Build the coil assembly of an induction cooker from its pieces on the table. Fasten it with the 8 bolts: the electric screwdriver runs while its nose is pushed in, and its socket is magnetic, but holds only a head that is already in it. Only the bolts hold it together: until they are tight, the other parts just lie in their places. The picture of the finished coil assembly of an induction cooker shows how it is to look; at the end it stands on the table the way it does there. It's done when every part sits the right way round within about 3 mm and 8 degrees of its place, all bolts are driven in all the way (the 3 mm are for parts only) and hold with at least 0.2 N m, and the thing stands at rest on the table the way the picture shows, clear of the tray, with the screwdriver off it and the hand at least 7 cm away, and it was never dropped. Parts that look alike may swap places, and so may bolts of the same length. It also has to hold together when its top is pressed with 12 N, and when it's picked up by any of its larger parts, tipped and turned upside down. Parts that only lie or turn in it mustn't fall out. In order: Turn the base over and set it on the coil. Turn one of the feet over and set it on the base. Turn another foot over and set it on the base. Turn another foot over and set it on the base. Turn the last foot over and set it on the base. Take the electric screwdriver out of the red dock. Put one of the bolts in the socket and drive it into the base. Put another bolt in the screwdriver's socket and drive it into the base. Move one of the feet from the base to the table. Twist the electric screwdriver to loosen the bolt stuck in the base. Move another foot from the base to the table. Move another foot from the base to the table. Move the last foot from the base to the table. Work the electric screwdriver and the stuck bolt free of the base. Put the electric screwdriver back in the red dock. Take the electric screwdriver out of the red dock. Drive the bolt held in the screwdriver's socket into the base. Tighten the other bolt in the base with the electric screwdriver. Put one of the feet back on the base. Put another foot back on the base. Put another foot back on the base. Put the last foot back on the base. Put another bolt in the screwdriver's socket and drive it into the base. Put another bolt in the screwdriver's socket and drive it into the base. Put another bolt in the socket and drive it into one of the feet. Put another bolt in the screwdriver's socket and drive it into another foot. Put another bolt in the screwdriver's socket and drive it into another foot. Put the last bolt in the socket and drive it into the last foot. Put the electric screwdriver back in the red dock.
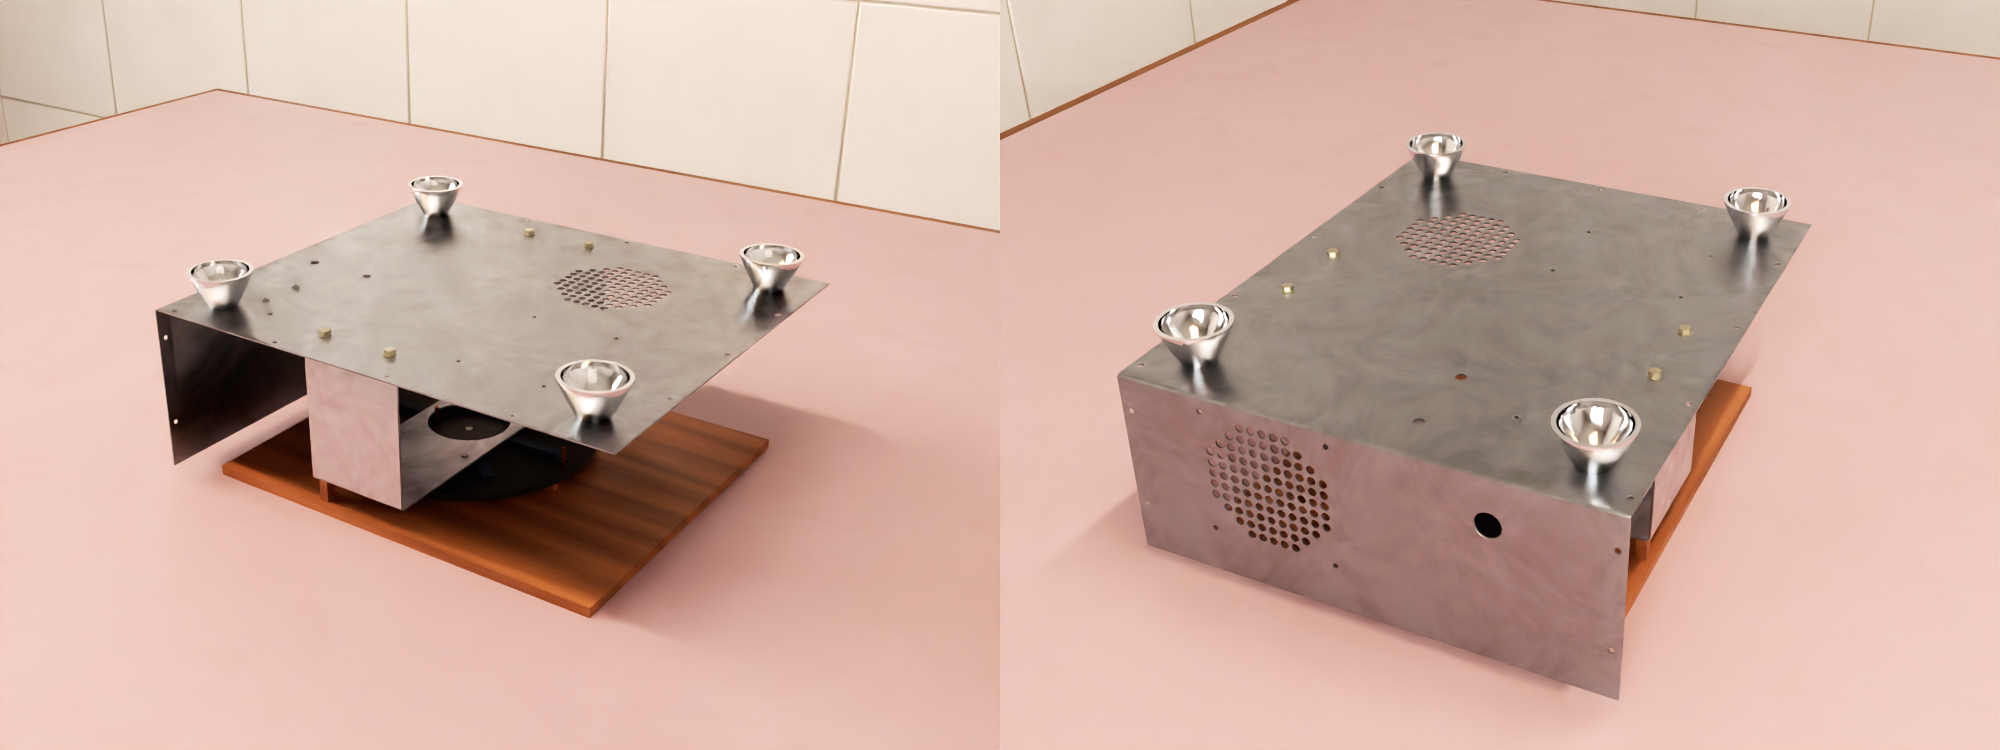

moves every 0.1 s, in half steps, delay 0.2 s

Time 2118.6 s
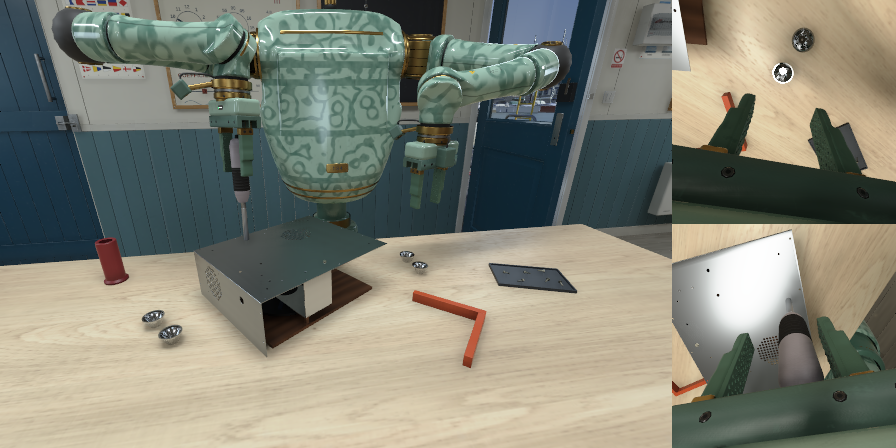C521 R454531398496600494430502571062e385469415 L548551411498600503580500559054e614482439

hold
hold
hold
hold
hold
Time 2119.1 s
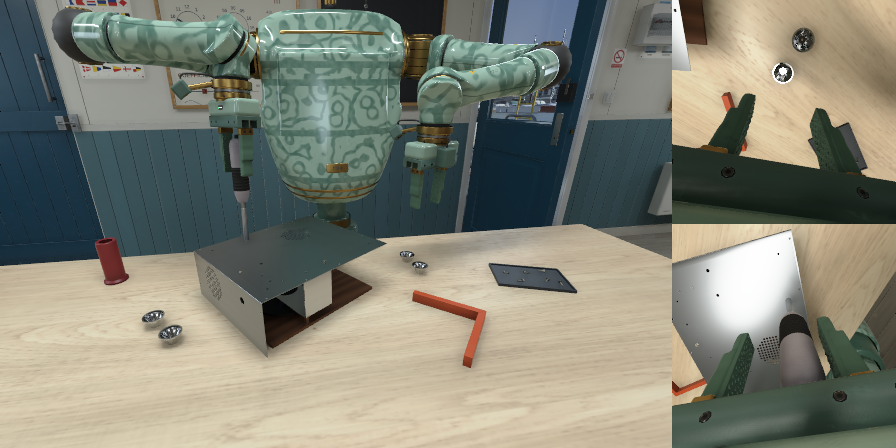C521 R454531398496600494430502571062e385469415 L548551411498600503580500559054e614482439

hold
hold
hold
hold
hold
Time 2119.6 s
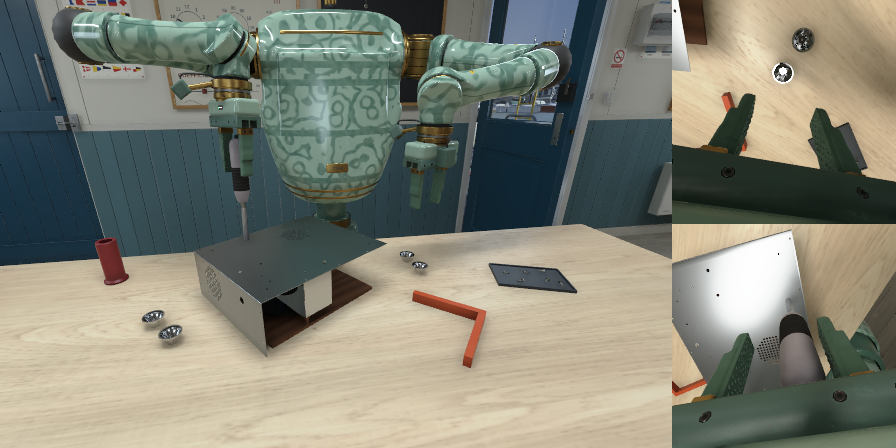C521 R454531398496600494430502571062e385469415 L548551411498600503580500559054e614482439

hold
hold
hold
hold
hold
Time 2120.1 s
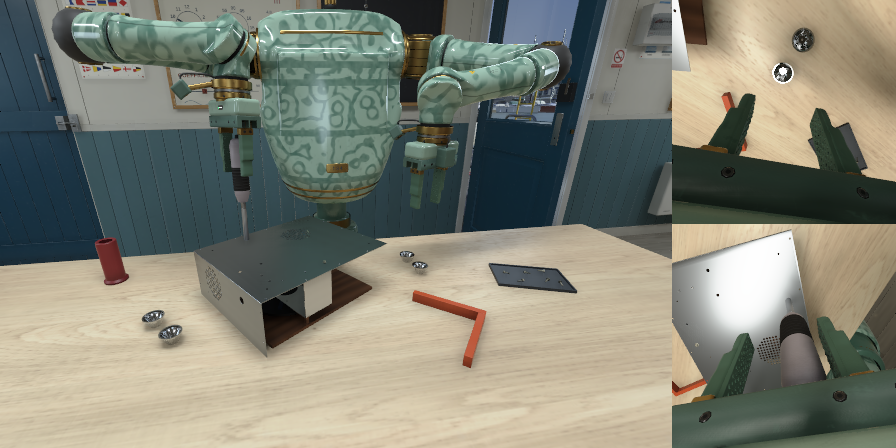C521 R454531398496600494430502571062e385469415 L548551411498600503580500559054e614482439

hold
hold
hold
hold
hold
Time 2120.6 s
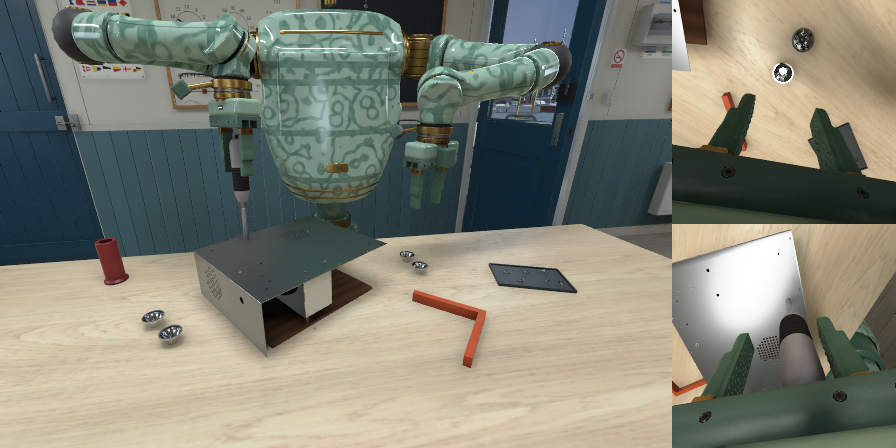C521 R454531398496600494430502571062e385469415 L548551411498600503580500559054e614482439

hold
hold
hold
hold
hold
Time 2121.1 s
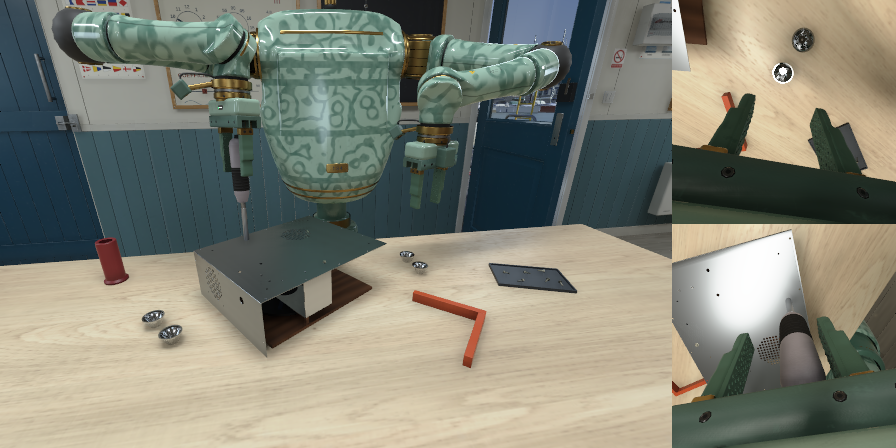C521 R454531398496600494430502571062e385469415 L548551411498600503580500559054e614482439

hold
hold
hold
hold
hold
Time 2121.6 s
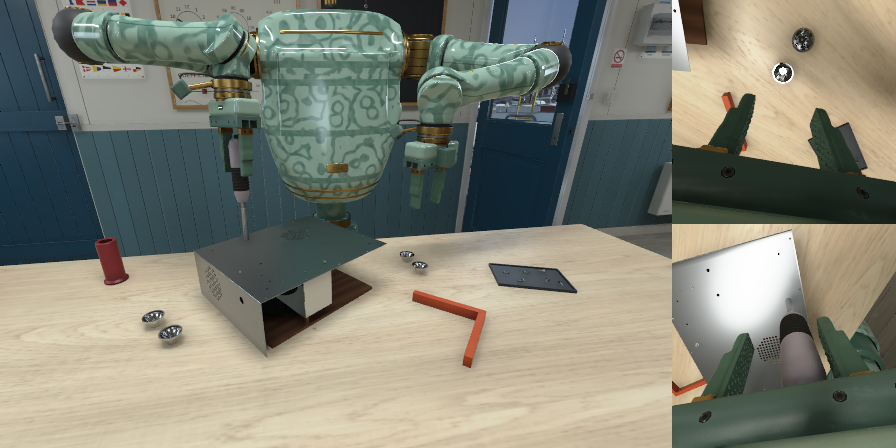C521 R454531398496600494430502571062e385469415 L548551411498600503580500559054e614482439

hold
hold
hold
hold
hold
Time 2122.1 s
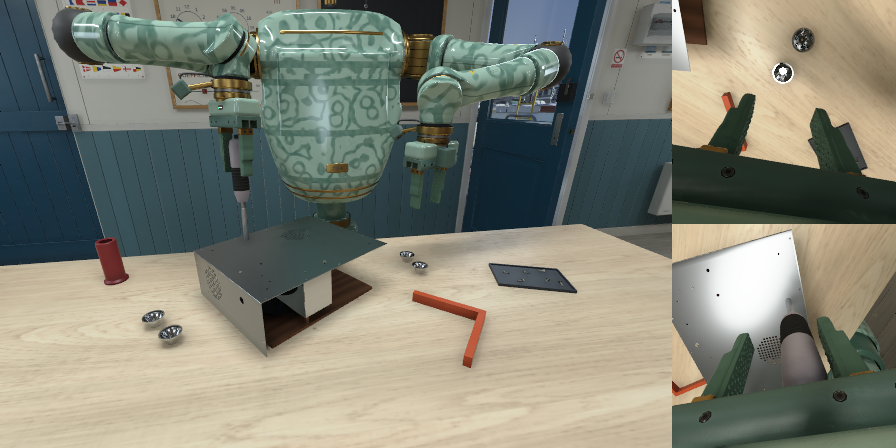C521 R454531398496600494430502571062e385469415 L548551411498600503580500559054e614482439

hold
hold
hold
hold
hold
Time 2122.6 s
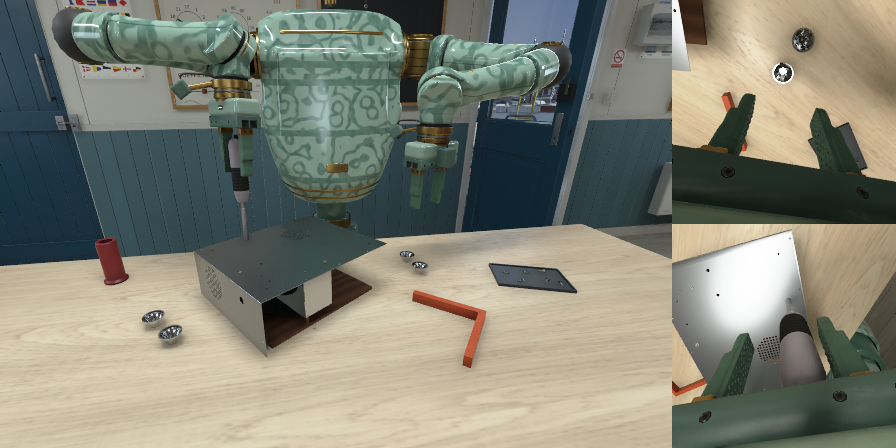C521 R454531398496600494430502571062e385469415 L548551411498600503580500559054e614482439

hold
hold
hold
hold
hold
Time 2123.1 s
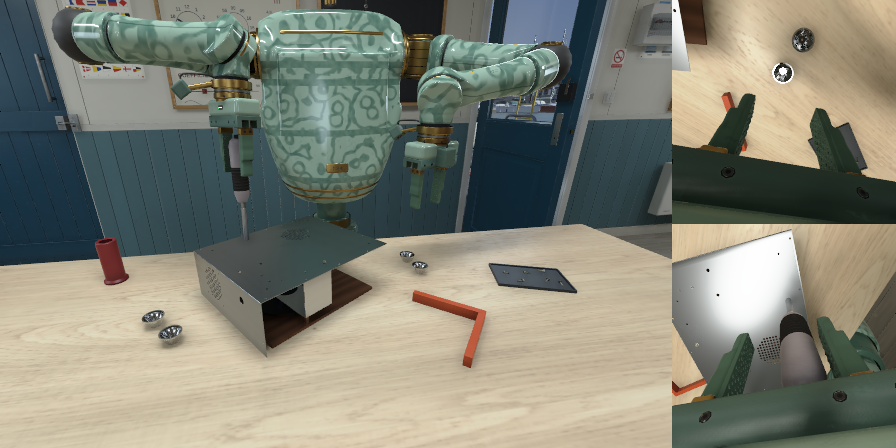C521 R454531398496600494430502571062e385469415 L548551411498600503580500559054e614482439

hold
hold
hold
hold
hold
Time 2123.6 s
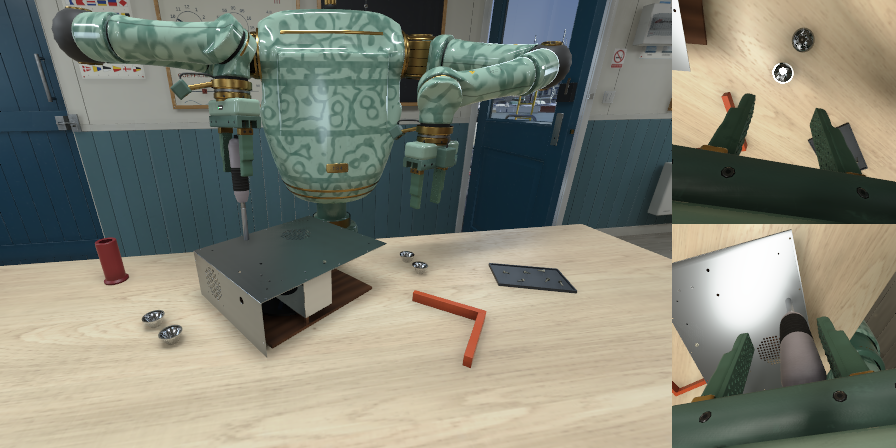C521 R454531398496600494430502571062e385469415 L548551411498600503580500559054e614482439

hold
hold
hold
hold
hold
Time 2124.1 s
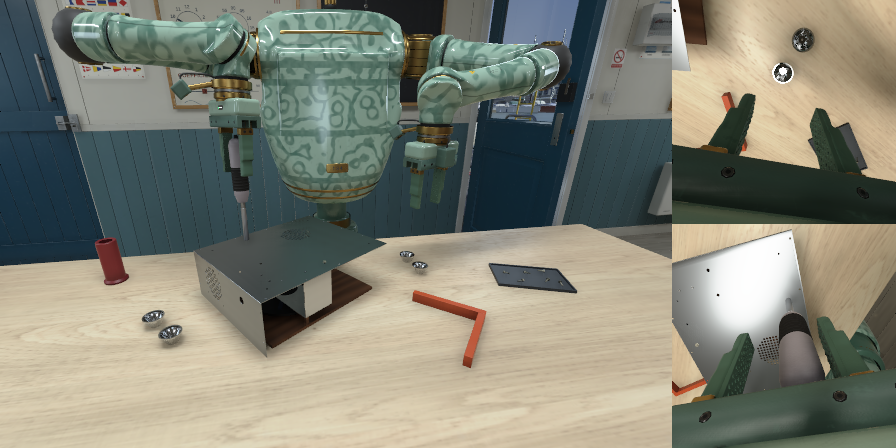C521 R454531398496600494430502571062e385469415 L548551411498600503580500559054e614482439

hold
hold
hold
hold
hold
